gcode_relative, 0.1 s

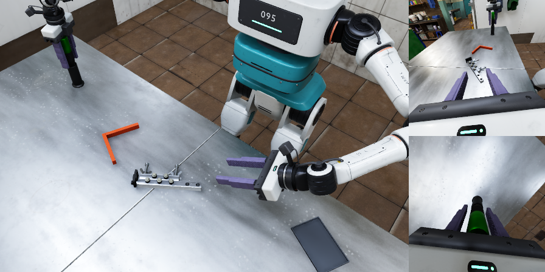R 432 -658 882, 1 0 -100, -93 -36 -1, 56. L 522 128 932, 15 -87 -46, -98 -17 0, 56. Base. Camera 1000 405 1723, -52 -38 -76, -60 80 1

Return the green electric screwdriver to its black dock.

G4 P0
